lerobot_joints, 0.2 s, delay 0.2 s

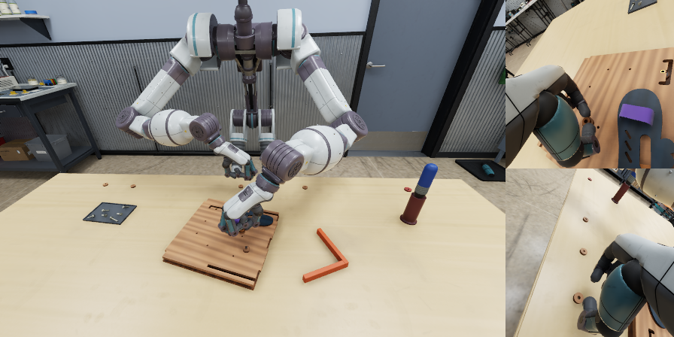R joints 58 42 -59 125 56 -64 -9, 489 -1 41, 0 0 -100, 26 97 0, 16, tips 24 32 133, 26 84 135, 8 54 93. L joints 68 28 -47 88 62 -66 -21, 769 42 47, 0 0 -100, -50 87 0, 4, tips 25 -41 133, 27 -75 135, 9 -55 81. Torso joints 466. Base. Camera 1233 127 550, -85 -9 -52, -8 100 -3
{"right_j1.pos": 57.5, "right_j2.pos": 42.5, "right_j3.pos": -59.3, "right_j4.pos": 124.8, "right_j5.pos": 55.7, "right_j6.pos": -63.7, "right_j7.pos": -8.6, "right_grip.pos": 13, "right_thumb_x.pos": 23.8, "right_thumb_y.pos": 32.5, "right_thumb_z.pos": 132.8, "right_index_x.pos": 25.6, "right_index_y.pos": 83.6, "right_index_z.pos": 134.7, "right_middle_x.pos": 8.5, "right_middle_y.pos": 54.2, "right_middle_z.pos": 92.9, "left_j1.pos": 67.6, "left_j2.pos": 28.4, "left_j3.pos": -47.5, "left_j4.pos": 88.5, "left_j5.pos": 61.7, "left_j6.pos": -65.9, "left_j7.pos": -21.5, "left_grip.pos": 3, "left_thumb_x.pos": 24.5, "left_thumb_y.pos": -41.1, "left_thumb_z.pos": 133.5, "left_index_x.pos": 26.5, "left_index_y.pos": -75.3, "left_index_z.pos": 135.0, "left_middle_x.pos": 8.9, "left_middle_y.pos": -55.3, "left_middle_z.pos": 80.5, "t1.pos": 465.9, "forward.pos": 0.0, "left.pos": 0.0, "turn_left.pos": 0.0}

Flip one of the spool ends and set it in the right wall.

{"right_j1.pos": 56.0, "right_j2.pos": 42.2, "right_j3.pos": -60.1, "right_j4.pos": 122.9, "right_j5.pos": 54.4, "right_j6.pos": -61.7, "right_j7.pos": -10.1, "right_grip.pos": 14, "right_thumb_x.pos": 23.8, "right_thumb_y.pos": 32.4, "right_thumb_z.pos": 132.8, "right_index_x.pos": 25.6, "right_index_y.pos": 83.6, "right_index_z.pos": 134.7, "right_middle_x.pos": 8.5, "right_middle_y.pos": 54.2, "right_middle_z.pos": 93.1, "left_j1.pos": 67.4, "left_j2.pos": 28.3, "left_j3.pos": -47.5, "left_j4.pos": 88.3, "left_j5.pos": 61.7, "left_j6.pos": -65.6, "left_j7.pos": -21.7, "left_grip.pos": 0, "left_thumb_x.pos": 24.7, "left_thumb_y.pos": -44.9, "left_thumb_z.pos": 131.7, "left_index_x.pos": 27.5, "left_index_y.pos": -72.4, "left_index_z.pos": 133.1, "left_middle_x.pos": 8.9, "left_middle_y.pos": -54.5, "left_middle_z.pos": 81.2, "t1.pos": 466.1, "forward.pos": -0.1, "left.pos": -0.1, "turn_left.pos": 0.0}
